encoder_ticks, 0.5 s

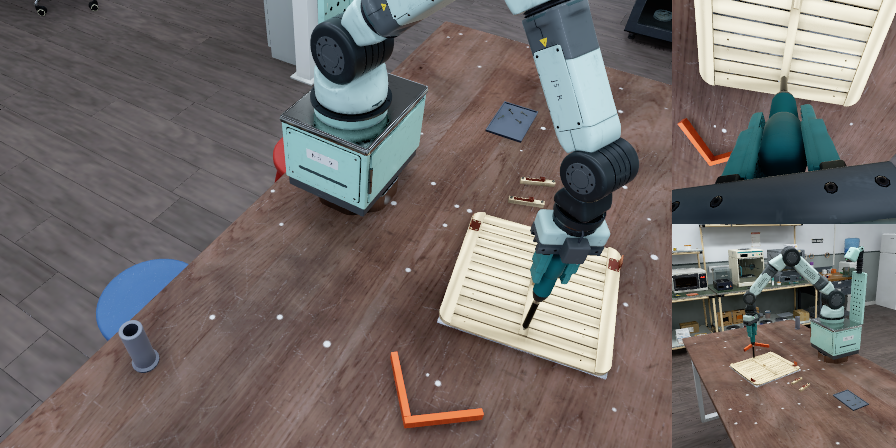R joints 11 40 -8 100 8 40 36, 475 -182 191, -1 0 -100, 86 50 -1, 34. Camera 485 -836 903, -37 57 -73, 84 54 0
2178,2502,1951,3190,2140,2508,2457,34

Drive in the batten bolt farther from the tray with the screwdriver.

2181,2507,1955,3190,2143,2502,2454,0
